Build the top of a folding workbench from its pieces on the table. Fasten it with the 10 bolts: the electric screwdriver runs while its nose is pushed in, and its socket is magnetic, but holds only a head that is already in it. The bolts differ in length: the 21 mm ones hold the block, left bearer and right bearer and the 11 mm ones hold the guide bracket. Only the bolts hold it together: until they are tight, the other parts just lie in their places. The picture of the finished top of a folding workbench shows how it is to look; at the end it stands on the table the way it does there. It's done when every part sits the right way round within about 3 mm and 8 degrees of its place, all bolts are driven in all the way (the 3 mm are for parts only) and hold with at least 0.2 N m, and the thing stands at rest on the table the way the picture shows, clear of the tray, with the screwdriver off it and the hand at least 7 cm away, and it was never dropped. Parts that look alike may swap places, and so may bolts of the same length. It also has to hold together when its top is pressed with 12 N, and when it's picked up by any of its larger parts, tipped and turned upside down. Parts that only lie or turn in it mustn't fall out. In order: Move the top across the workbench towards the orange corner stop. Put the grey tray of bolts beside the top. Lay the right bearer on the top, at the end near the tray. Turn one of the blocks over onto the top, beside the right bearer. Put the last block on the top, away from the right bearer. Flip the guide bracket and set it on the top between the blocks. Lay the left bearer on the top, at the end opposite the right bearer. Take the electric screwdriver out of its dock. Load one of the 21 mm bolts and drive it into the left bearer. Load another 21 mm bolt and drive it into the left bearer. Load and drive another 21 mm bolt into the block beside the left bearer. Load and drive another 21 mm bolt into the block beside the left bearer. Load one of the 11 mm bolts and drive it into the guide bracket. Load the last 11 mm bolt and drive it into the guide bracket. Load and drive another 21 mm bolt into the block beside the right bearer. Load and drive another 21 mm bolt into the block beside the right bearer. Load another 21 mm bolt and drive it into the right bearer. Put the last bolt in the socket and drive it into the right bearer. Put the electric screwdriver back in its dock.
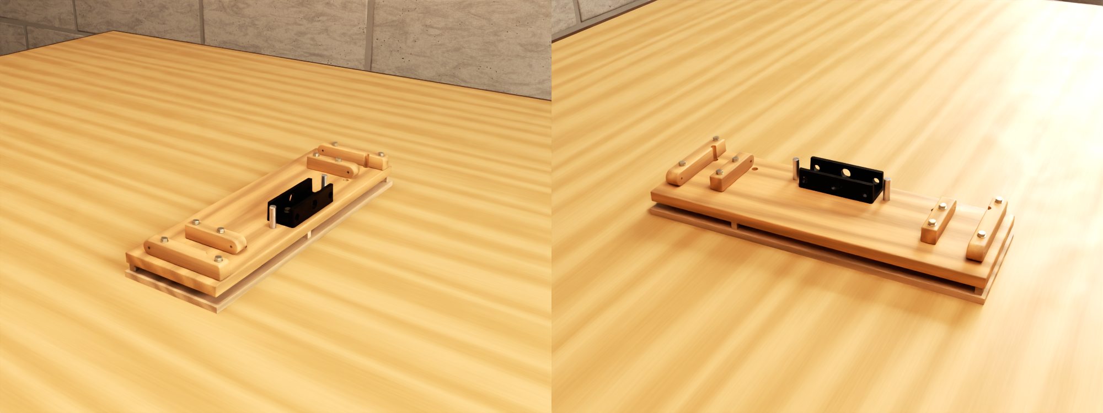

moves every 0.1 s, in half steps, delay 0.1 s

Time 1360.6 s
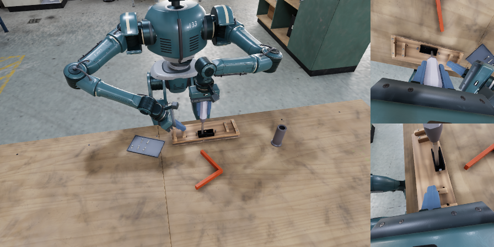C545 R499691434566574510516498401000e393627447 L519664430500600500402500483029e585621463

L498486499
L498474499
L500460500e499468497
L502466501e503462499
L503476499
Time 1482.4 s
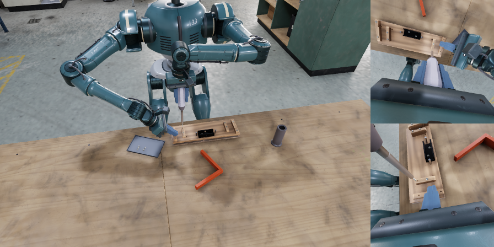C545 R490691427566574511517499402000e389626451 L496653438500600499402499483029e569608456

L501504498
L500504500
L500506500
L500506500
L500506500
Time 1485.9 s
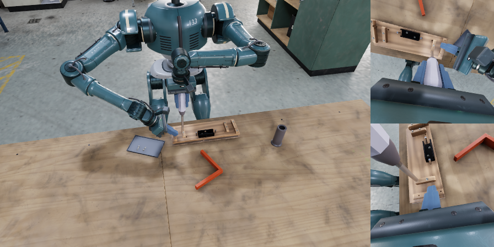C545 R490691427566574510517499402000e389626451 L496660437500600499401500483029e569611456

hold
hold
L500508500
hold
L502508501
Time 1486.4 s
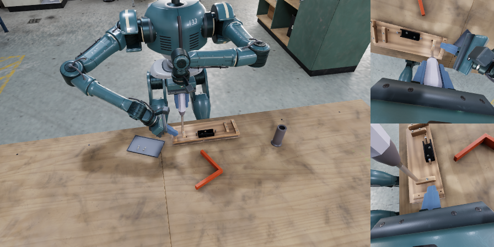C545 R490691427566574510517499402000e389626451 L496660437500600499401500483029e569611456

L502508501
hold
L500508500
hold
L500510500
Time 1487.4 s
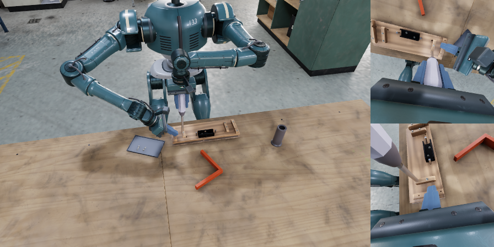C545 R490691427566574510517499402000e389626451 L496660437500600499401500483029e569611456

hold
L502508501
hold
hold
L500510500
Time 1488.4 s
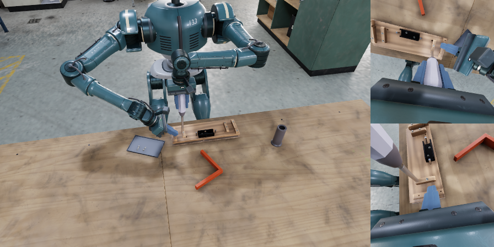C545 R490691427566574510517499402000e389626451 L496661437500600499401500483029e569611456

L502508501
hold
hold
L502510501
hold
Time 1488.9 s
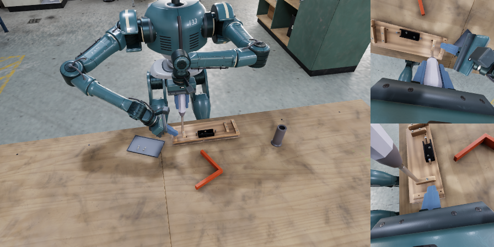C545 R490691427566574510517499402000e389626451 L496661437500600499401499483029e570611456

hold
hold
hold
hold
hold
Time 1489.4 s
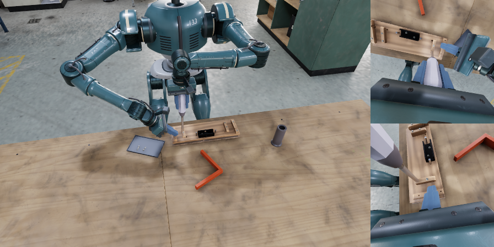C545 R490691427566574510517499402000e389626451 L496661437500600499401499483029e570611456

hold
hold
hold
hold
hold
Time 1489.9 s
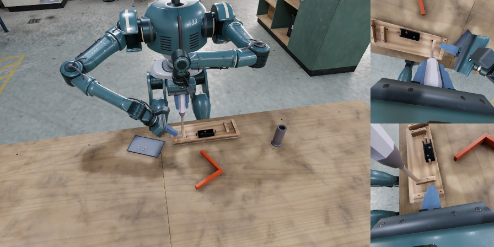C545 R490691427566574510517499402000e389626451 L496661437499600499401499483029e570611456

hold
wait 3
L500510500
hold
hold
L502508501
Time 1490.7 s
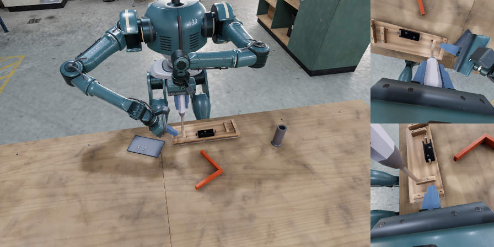C545 R490691427566574510517499402000e389626451 L496661437500600499401500483029e569612456

hold
hold
hold
hold
L502510501
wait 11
Le500514500
hold
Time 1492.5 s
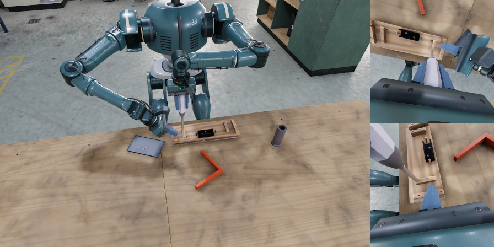C545 R490691427566574510517499402000e389626451 L496661437500600499401499483029e570612456

hold
hold
hold
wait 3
L500506500
L500504500
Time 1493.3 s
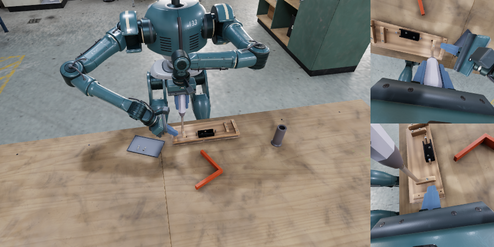C545 R490691427566574510517499402000e389626451 L496661437500600499401499483029e569613456

L500498500
L502490501
L502482501
L502472501
L500472500
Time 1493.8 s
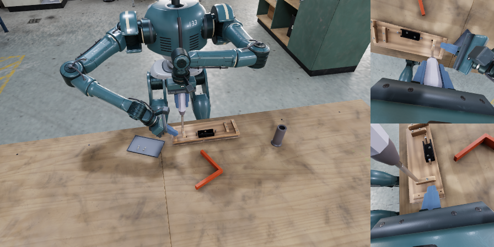C545 R490691427566574511517499402000e389626451 L497658437500600499401500483029e569611456

R500504500 L501480498
R500498500 L510488496498500504500
R500490500501502503500 L522492490498498510500
R496478498505508504500 L536492481496500520500
R488472497510516508500 L551490472495500526500
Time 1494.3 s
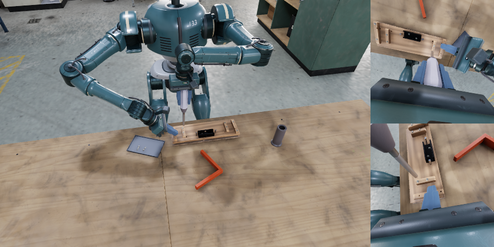C545 R490689427565575510515501401000e388625450 L501654435493600498402492483029e576611459

R481470494518526514500 L565488464494500534500
R474474494526536520514 L571484460494500539500
R467480491530544526506 L576486458494500541500
R461484490531552528507 L578484459494500539500
R459484489531558528500 L573486461493500536500
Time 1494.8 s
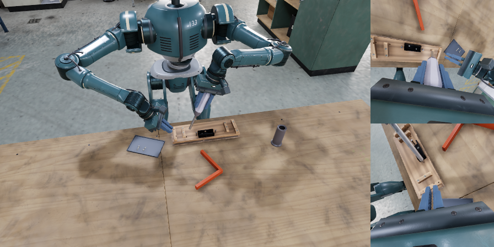C545 R482682425553584508479522405003e387616451 L519651425460591493410459484029e599620474

R458486491530560528500 L564486466492500534500
R459490489527560529500e503466499 L550492473495500526500
R461498490525560528504 L535496480497500518500
R463506489521562526500 L515502489498500510500
R463516489519564527500 L502504496
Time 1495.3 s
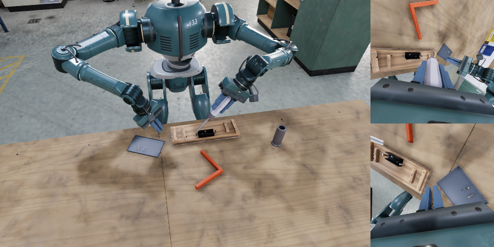C545 R472681422534594505427530438006e387609450 L531649419441580490421440487029e607624483

R463520489517566527500e513482490 L498502499
R464526493513566525503 L498502499e499504497
R464528493509566525500e514490493
R463528491509566525500 Le501508498
R466520488505564524500
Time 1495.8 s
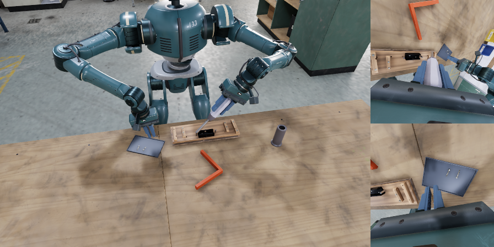C545 R462687419513599501401513495008e390606448 L531650418441580490421440487029e607626483

R468526493502560520500
R474532495501548518500
R481528494501534513500
R490522498501520507500
R496516500499510502500
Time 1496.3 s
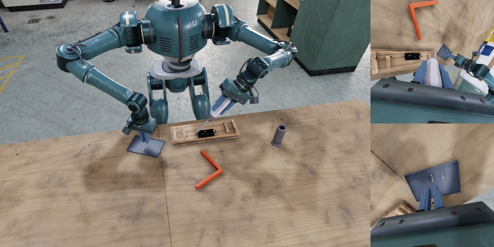C545 R456694418500600501405500533008e394607446 L531650418441580489421440487029e607625483

hold
hold
hold
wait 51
R499504497
R499508493
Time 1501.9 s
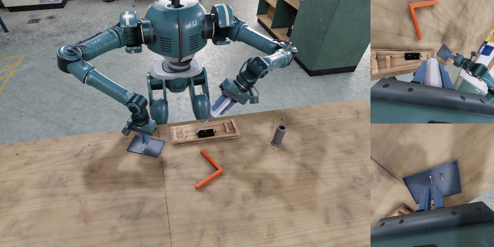C545 R456695418500600500406500534008e394607446 L530650418441580489421440487029e607625483

R498514490
R497520488
R496522490
R496522494
R499516497
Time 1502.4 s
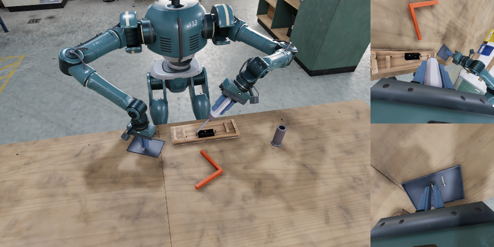C545 R455700415500600500406500534008e395610445 L530650418441580489421440487029e607625483

R501510498
R500504500
hold
R500502500500500500492
hold
hold
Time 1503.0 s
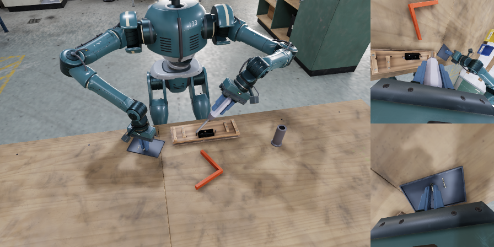C545 R455701415500600500406500534002e395611445 L530650418441580489421440487029e607625483

R500502500
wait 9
R500500500
R500492500
R500484500500498500500
R506474500501492498500
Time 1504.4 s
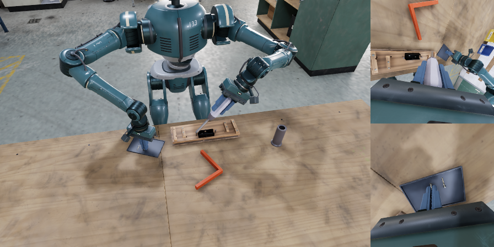C545 R455700415500600500406500533002e395610445 L530650418441580489421440487029e607625483

R515466500500482494500
R527464498499468487500
R535466500499456482500
R542468498499446478500
R548470499496440474500
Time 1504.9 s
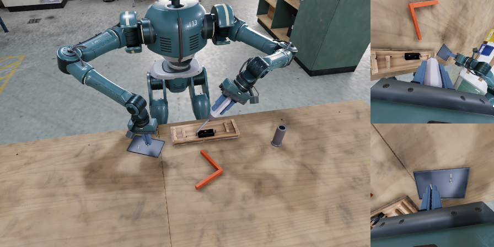C545 R462691415512599501401512502002e393608446 L530650418441580489421440487029e607625483

R550472499492438473500
R552474500489438474500e501504498
R553472498487438473500 Le499500502
R553474498484440471500
R553482498482440471500
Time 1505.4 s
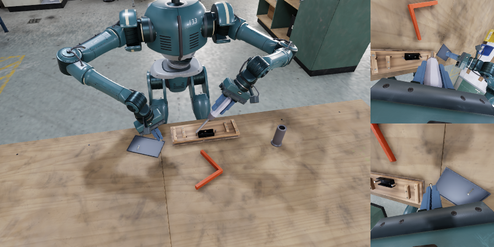C545 R476684415534594505421531448002e393611446 L531650418441580489421440487029e607625483

R553484498477442471500
R554494501476442470500
R554502501473444471500
R555508499471446471500
R556510500467448469500e516536494
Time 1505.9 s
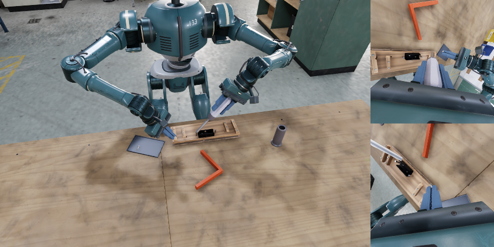C545 R490683414554584508467530411002e396619445 L531650418441580489421440487029e607625483

R556510500466448468500 Le502500501
R554508501465452470500
R548506500468460473500
R537508500473468478500
R527504498481476483500
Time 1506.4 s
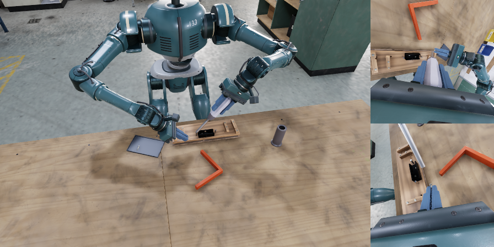C545 R504685415570571511510505401002e401629444 L530650418441580489421440487029e607625483

R516502498487486490500
hold
hold
hold
hold
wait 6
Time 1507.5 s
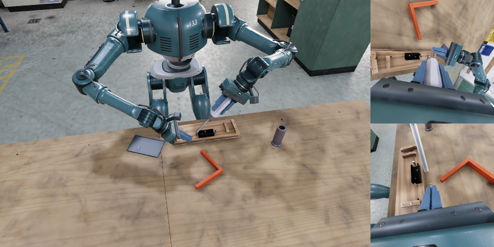C545 R506685414572568511516499401002e402632444 L530650418441580489421440487029e607625483

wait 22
L498502499
L492510499
L486518498
L483522499
L484520497
L488514497
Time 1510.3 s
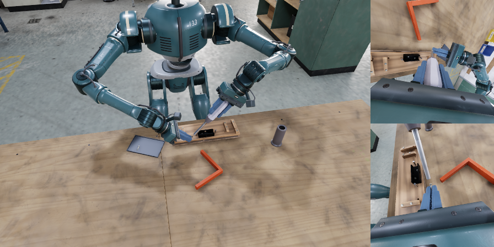C545 R506685414572568511516499401002e402632444 L527655418441580489421440487029e605627482

R500498500 L493508497
L496506500
L496504500
L497504501
hold
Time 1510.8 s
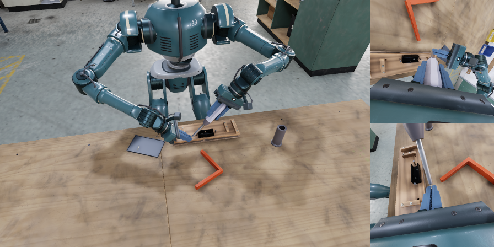C545 R505685414572569511516499401002e401631444 L526656417441580489421440487029e605628481

hold
R502496501
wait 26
L496504500
L494506500
L492510499
L489512500
